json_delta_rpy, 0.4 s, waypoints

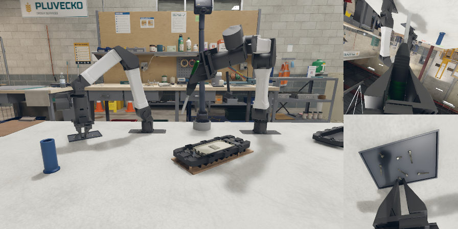R 186 -589 15, 0 -1 -100, -54 84 0, 13. L 286 -79 279, -31 -91 -26, 95 -29 -12, 35. Camera 1019 -143 312, -97 -3 -22, -3 100 0

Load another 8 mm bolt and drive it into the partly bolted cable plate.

{"right": {"rotation": {"roll": -0.3, "pitch": -0.2, "yaw": 0.2}, "grip": 0.11}, "left": {"position": {"x": -0.1, "y": -0.7, "z": 0.5}, "rotation": {"roll": -0.1, "pitch": -0.4, "yaw": -0.2}, "grip": 0.34}}
